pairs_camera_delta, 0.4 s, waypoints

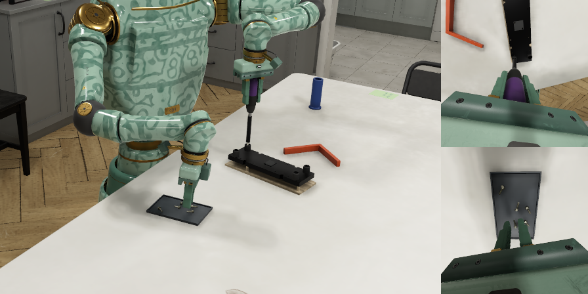R -84 140 1623, -14 89 43, 17 -41 90, 16. L 92 -143 1852, -5 91 42, -86 17 -47, 30. Base. Camera 851, 5 -91 -42

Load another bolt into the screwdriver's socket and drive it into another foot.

R: position x=+0 y=+0 z=+0 | L: position x=+0 y=+4 z=+1 grip=-30
